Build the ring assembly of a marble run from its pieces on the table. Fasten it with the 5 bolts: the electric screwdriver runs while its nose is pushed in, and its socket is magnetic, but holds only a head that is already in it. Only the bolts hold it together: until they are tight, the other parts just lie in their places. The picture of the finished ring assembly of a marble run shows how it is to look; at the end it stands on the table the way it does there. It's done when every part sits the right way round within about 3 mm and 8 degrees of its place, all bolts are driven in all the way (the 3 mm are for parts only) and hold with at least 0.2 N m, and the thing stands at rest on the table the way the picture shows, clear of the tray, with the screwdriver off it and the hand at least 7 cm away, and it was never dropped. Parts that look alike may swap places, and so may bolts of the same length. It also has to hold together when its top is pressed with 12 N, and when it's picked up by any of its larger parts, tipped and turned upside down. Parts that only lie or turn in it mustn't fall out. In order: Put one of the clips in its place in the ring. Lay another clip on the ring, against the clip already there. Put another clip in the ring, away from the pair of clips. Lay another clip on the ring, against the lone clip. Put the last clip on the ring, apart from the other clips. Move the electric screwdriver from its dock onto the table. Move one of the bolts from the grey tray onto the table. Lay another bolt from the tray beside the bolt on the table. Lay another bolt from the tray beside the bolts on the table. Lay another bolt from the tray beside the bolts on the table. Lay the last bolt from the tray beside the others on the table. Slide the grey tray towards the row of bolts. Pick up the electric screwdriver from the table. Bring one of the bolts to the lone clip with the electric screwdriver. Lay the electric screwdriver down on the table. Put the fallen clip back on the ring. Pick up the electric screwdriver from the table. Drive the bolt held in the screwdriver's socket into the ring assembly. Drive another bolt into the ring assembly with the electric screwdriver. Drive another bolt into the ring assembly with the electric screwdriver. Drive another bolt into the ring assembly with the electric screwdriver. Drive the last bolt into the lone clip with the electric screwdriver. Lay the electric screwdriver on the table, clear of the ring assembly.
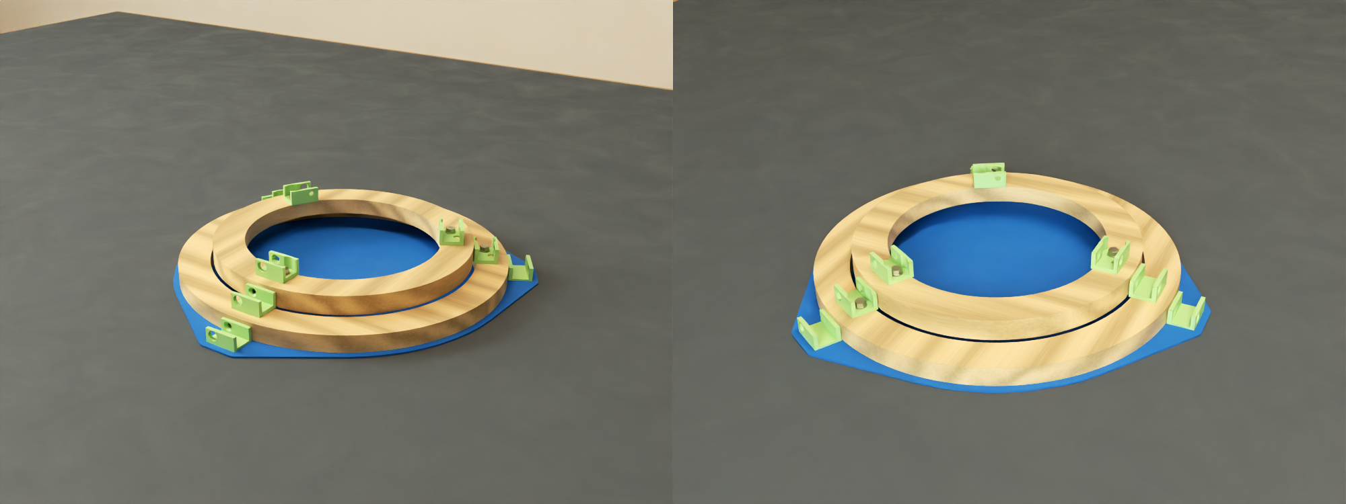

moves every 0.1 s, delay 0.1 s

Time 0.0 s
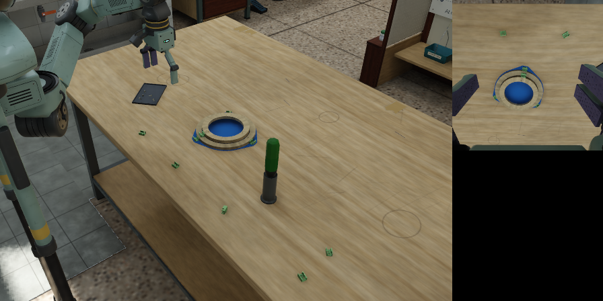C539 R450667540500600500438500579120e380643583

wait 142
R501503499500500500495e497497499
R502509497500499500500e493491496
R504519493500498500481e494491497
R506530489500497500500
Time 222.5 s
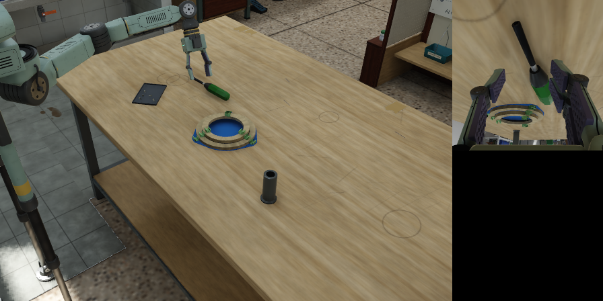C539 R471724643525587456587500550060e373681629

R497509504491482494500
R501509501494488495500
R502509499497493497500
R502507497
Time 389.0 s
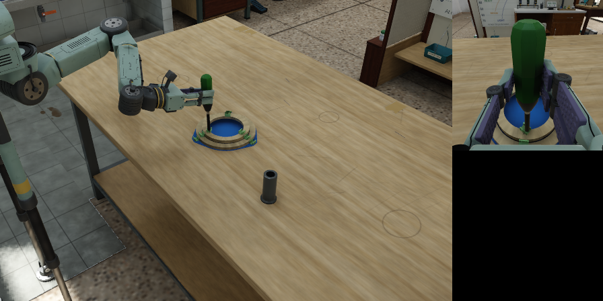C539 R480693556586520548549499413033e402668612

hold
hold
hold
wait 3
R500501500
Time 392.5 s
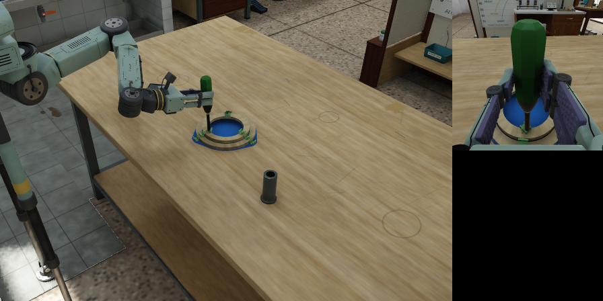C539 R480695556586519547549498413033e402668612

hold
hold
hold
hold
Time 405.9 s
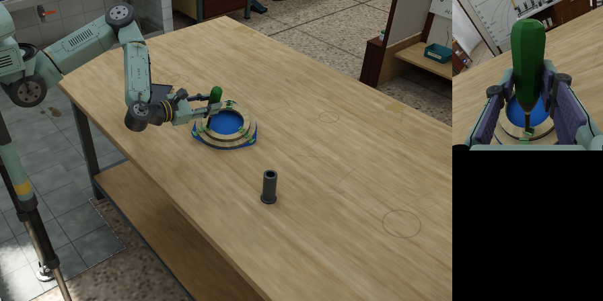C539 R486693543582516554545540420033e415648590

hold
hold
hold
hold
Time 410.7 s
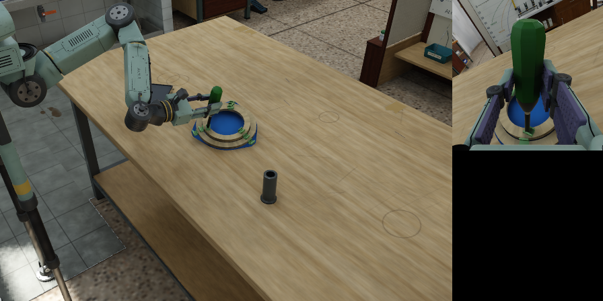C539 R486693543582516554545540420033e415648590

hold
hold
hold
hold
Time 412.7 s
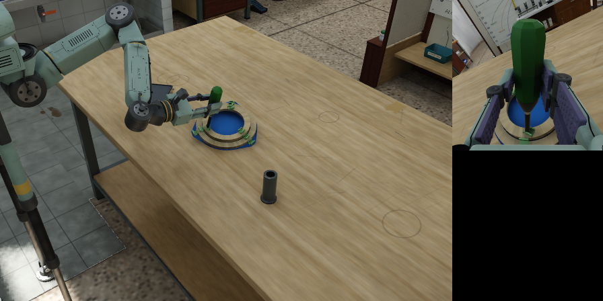C539 R486693543582516554545540420033e415648590

hold
hold
hold
hold
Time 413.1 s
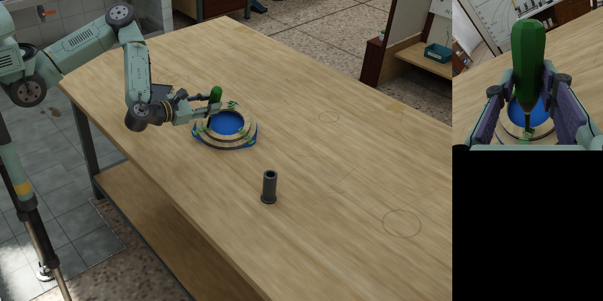C539 R486693543582516554545540420033e415648590

hold
hold
hold
hold
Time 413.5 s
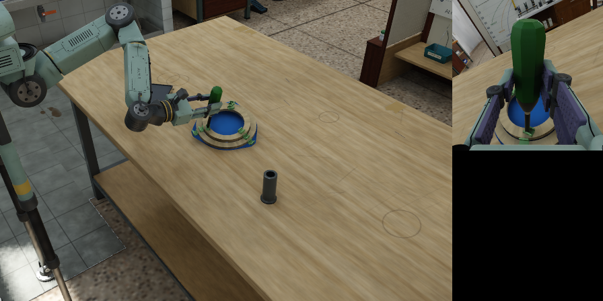C539 R486693543582516554545540420033e415648590

hold
hold
hold
hold
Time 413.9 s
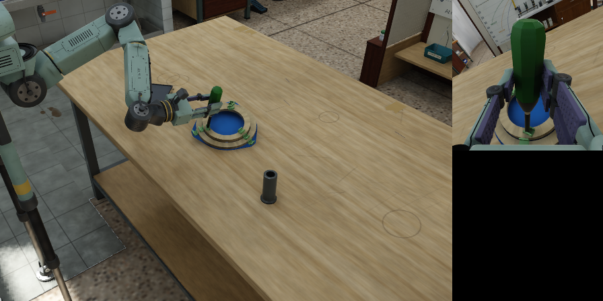C539 R486693543582516554545540420033e415648590

hold
hold
hold
hold
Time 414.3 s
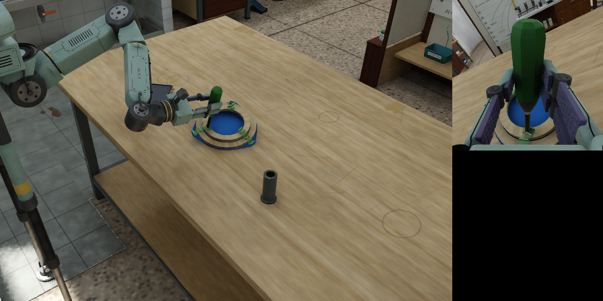C539 R486693543582516554545540420033e415648590

hold
hold
hold
hold
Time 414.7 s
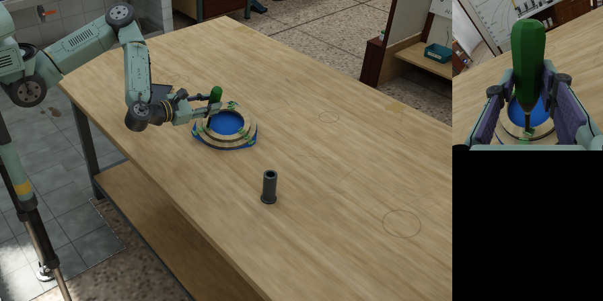C539 R486693543582516554545540420033e415648590

hold
hold
hold
hold
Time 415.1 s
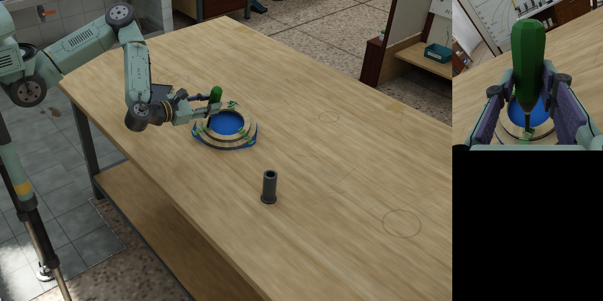C539 R486693543582516554545540420033e415648590

hold
hold
hold
hold
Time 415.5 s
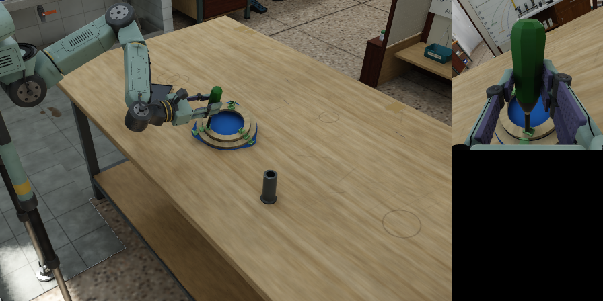C539 R486693543582516554545540420033e415648590

hold
hold
hold
hold
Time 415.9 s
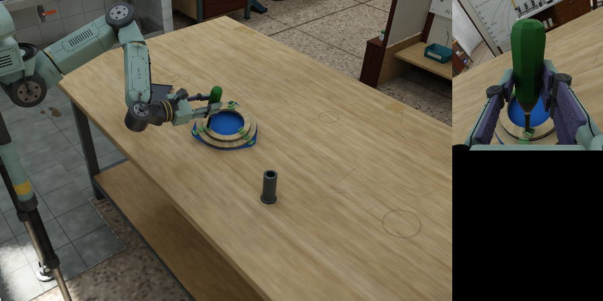C539 R486693543582516554545540420033e415648590

hold
hold
hold
hold
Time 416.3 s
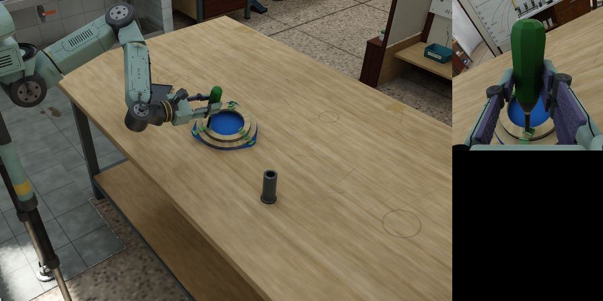C539 R486693543582516554545540420033e415648590

hold
hold
hold
hold
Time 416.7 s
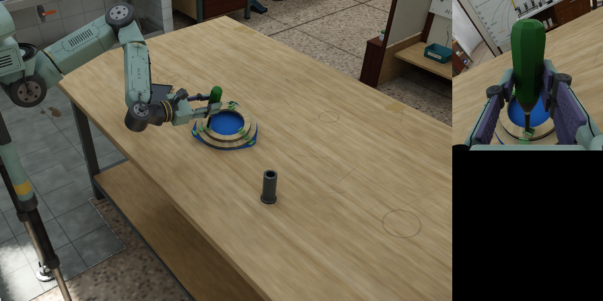C539 R486693543582516554545540420033e415648590

hold
hold
hold
hold
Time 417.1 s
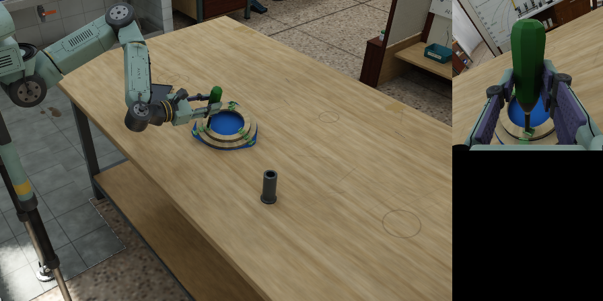C539 R486693543582516554545540420033e415648590

hold
hold
hold
hold
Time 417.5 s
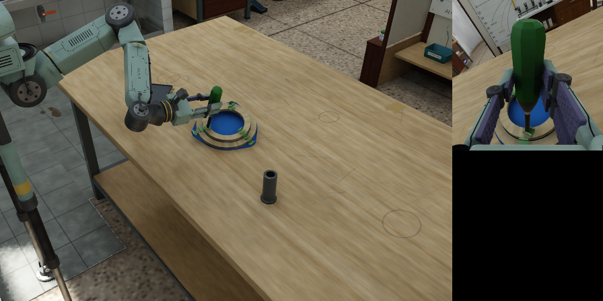C539 R486693543582516554545540420033e415648590

hold
hold
hold
hold
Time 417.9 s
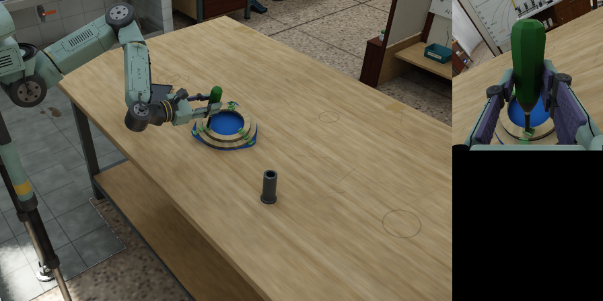C539 R486693543582516554545540420033e415648590

hold
hold
hold
hold
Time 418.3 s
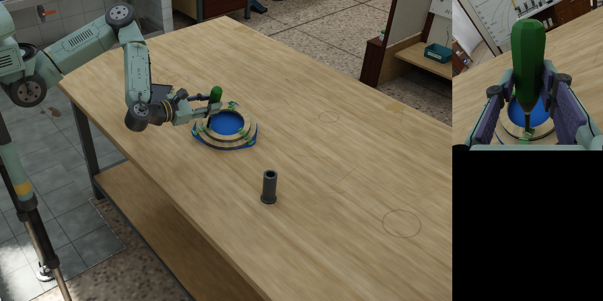C539 R486693543582516554545540420033e415648590

hold
hold
hold
hold
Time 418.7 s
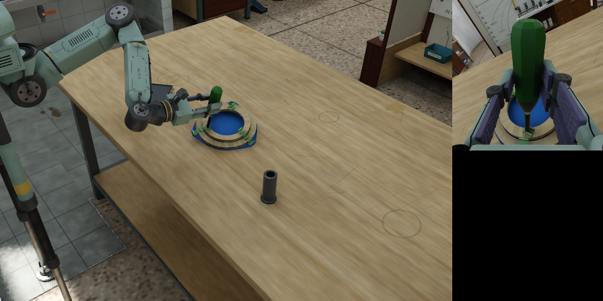C539 R486693543582516554545540420033e415648590

hold
hold
hold
hold
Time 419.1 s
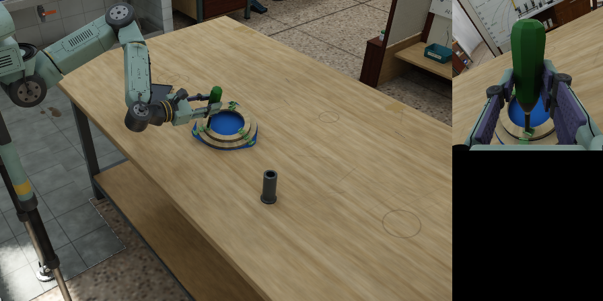C539 R486693543583515554545540420033e415648590

hold
hold
hold
hold
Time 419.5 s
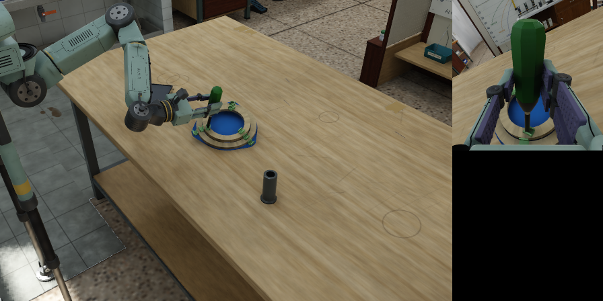C539 R486693543582516554545540420033e415648590

hold
hold
hold
hold
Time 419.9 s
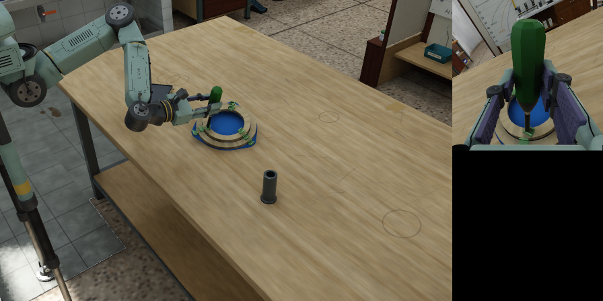C539 R486693543582516554545540420033e415648590

hold
hold
hold
hold
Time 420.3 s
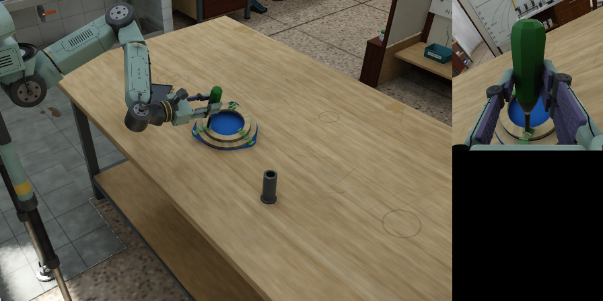C539 R486693543582516554545540420033e415648590

hold
hold
R499499500
hold
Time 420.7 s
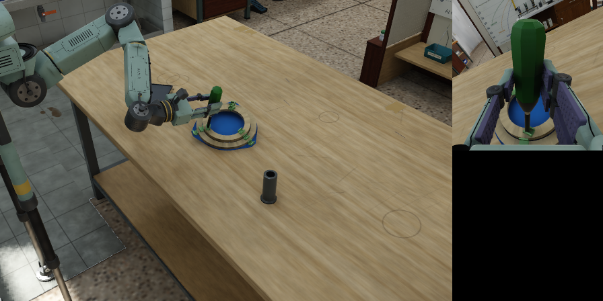C539 R486693543582515554545540420033e415648590

R499498501500500500500
R500499502
R500499502499500499500
R499500502
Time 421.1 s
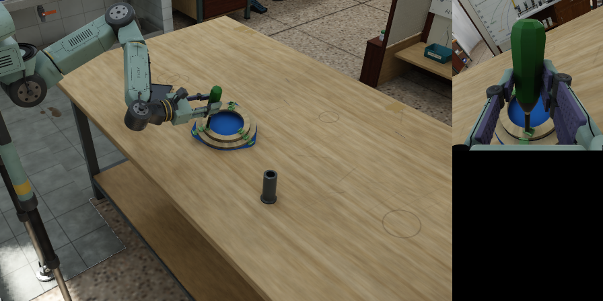C539 R486693543582516554545539420033e415649591

R499500502499500499500
R499500503498500499500
R499500504498500500500
R499500504498500499500
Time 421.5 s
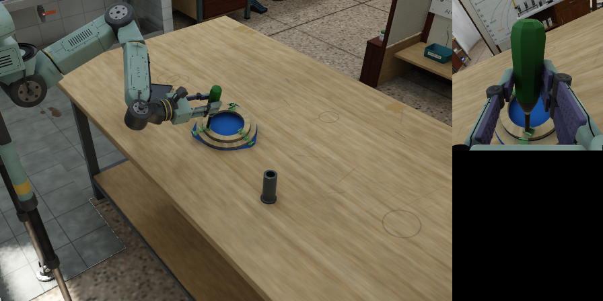C539 R486693544582517554546536419033e414649593

R500500505498500499500
R500500505497500500500
R499500505497500500500
R498500504497500499500
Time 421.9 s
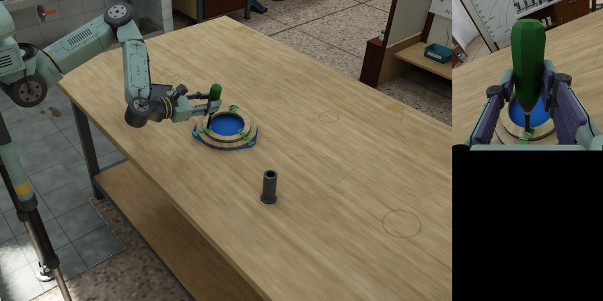C539 R486694546583519553546532417033e412650595

R498500504498500499500
R499500505498500500500
R499500505498500500500
R499500506497500500500e495498506
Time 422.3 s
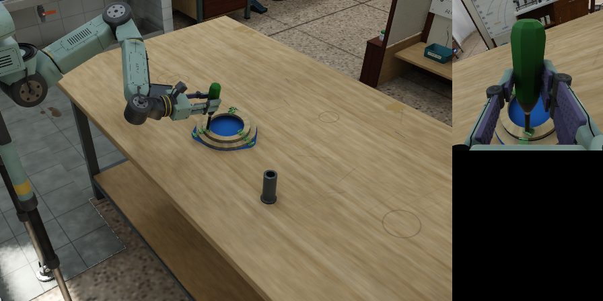C539 R485694548583521552546528416033e410651598

R499500505498500499500
R499500504499500499500
R499500504498500499500
R499499504
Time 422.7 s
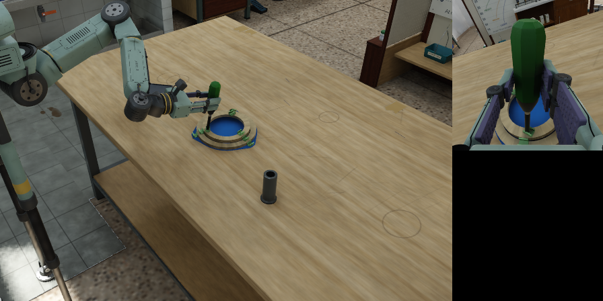C539 R485695550583523551546525415033e408651600

R499499503499500499500
R499500502499500500500
hold
R500500501
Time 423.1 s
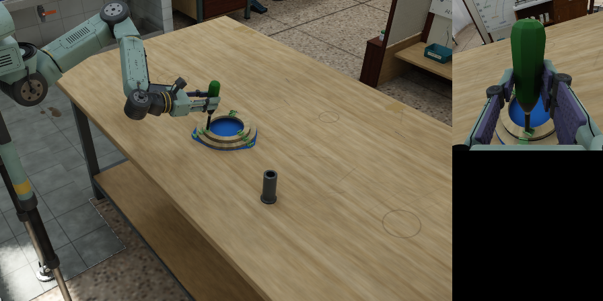C539 R485695551583524550546522414033e407651602

R500500500500500499500
hold
hold
hold
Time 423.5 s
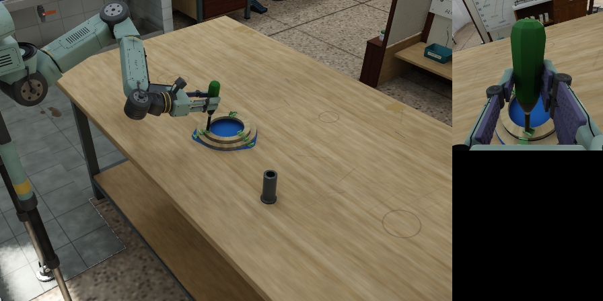C539 R485695551583524550546521414033e407651602

hold
hold
hold
hold
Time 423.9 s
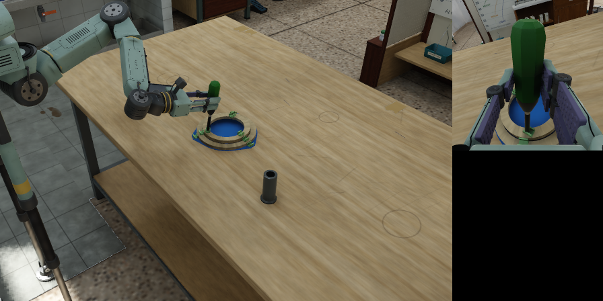C539 R485695551583523550546521414033e407651602

hold
hold
hold
hold
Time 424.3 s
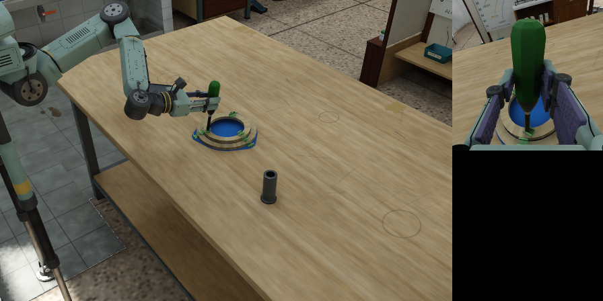C539 R485695551583523550546521414033e407651602

hold
hold
hold
hold
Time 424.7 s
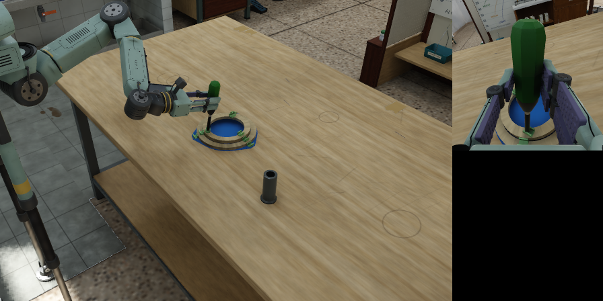C539 R485695551583523550546521414033e407651602

hold
hold
hold
hold
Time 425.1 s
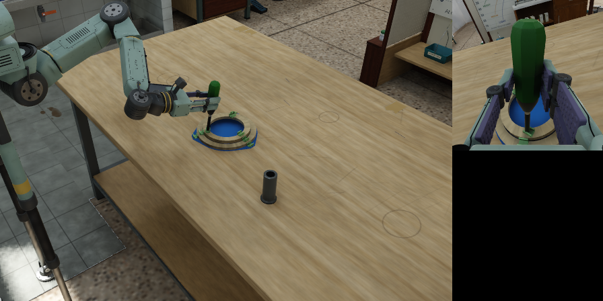C539 R485695551583524550546521414033e407651602

hold
hold
hold
hold
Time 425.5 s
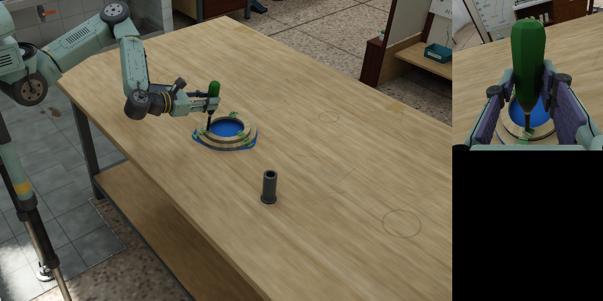C539 R485695551583524550546521414033e407651602

hold
hold
hold
hold
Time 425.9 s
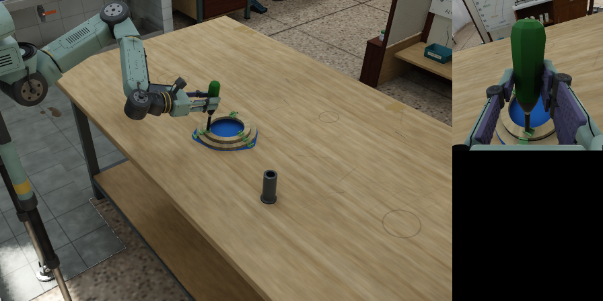C539 R485695551583524550546521414033e407651602

hold
hold
hold
hold
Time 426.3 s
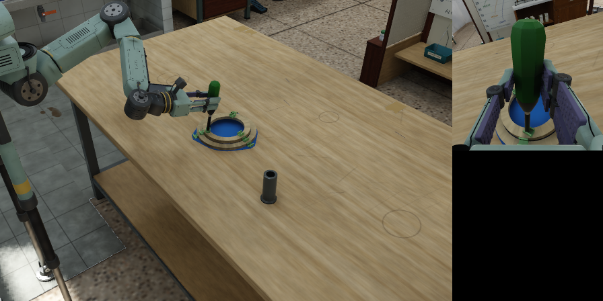C539 R485695551583523550546521414033e407651602

hold
hold
hold
R500499500500500501500
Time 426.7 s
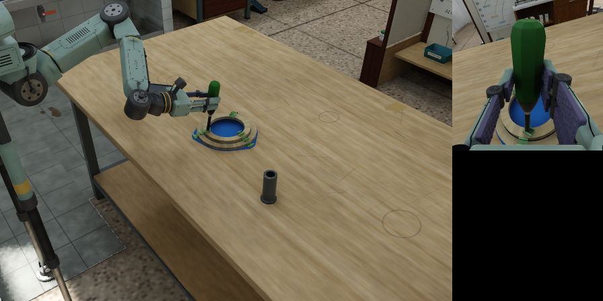C539 R485695551583523550546521414033e407651602

hold
hold
hold
hold
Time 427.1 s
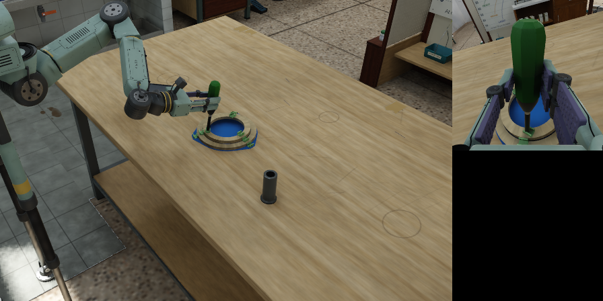C539 R485695551583524550546521414033e407651602

hold
hold
hold
hold
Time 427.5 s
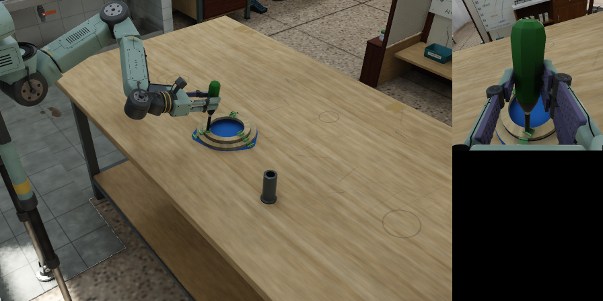C539 R485695551583524550546521414033e407651602

hold
hold
hold
hold
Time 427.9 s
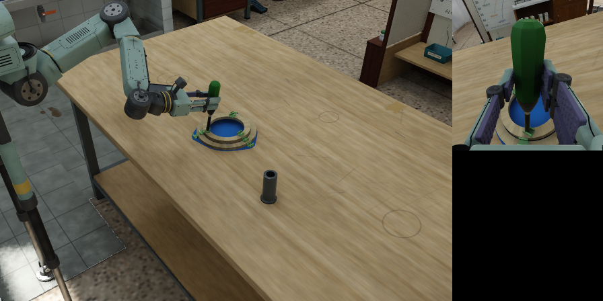C539 R485695551583524550546521414033e407651602

hold
hold
hold
hold
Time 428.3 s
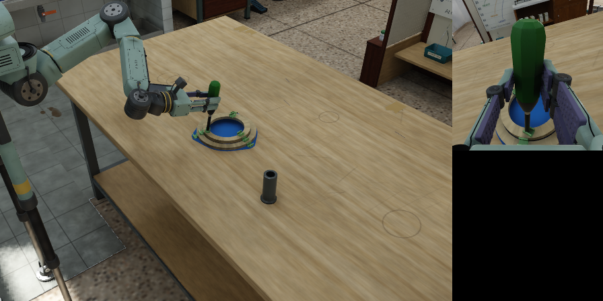C539 R485695551583524550546521414033e407651602

hold
hold
hold
hold
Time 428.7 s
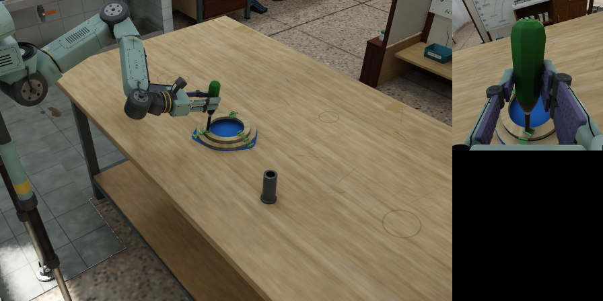C539 R485695551583524550546521414033e407651602

hold
hold
hold
hold
hold
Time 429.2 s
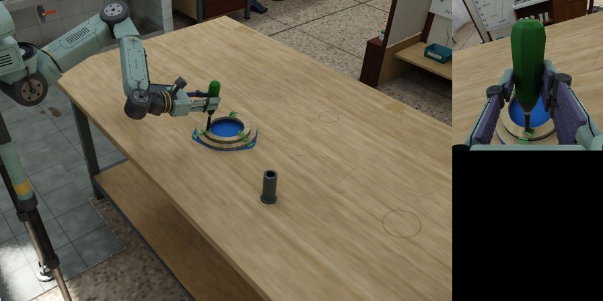C539 R485695551583524550546521414033e407651602

hold
hold
hold
hold
hold
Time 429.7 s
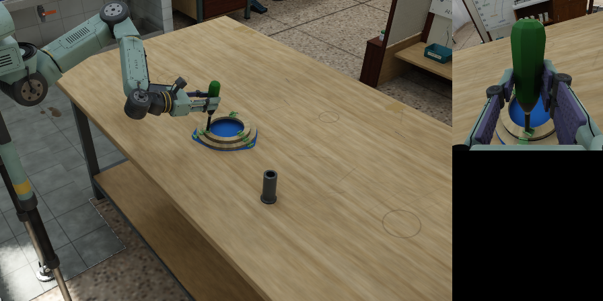C539 R485695551583524550546521414033e407651602

hold
hold
hold
hold
hold
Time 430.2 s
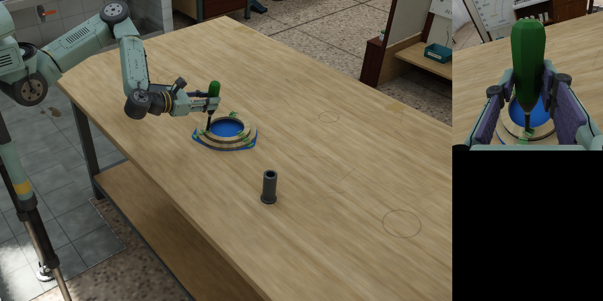C539 R485695551583524550546521414033e407651602

hold
hold
hold
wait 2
R499499500
